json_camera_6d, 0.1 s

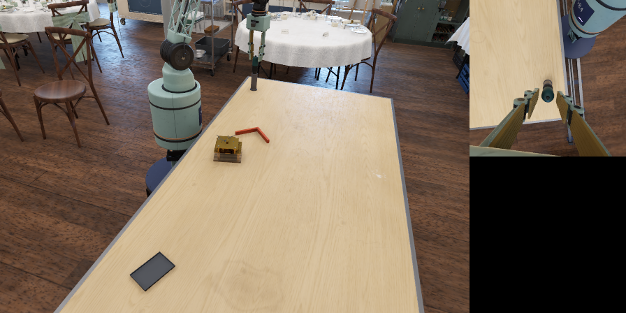R 130 -621 1935, -3 81 58, -83 -35 43, 50. Base. Camera 867, 2 -80 -59
{"arm": {"position": [0.130, -0.621, 1.935], "rotation": [-0.553, 0.473, -0.686, -0.832, -0.345, 0.433], "gripper": 0.050}, "base": [0.000, 0.000, 0.000]}

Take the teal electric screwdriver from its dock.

{"arm": {"position": [0.129, -0.589, 1.958], "rotation": [-0.554, 0.479, -0.681, -0.832, -0.343, 0.435], "gripper": 0.050}, "base": [0.000, 0.000, 0.000]}
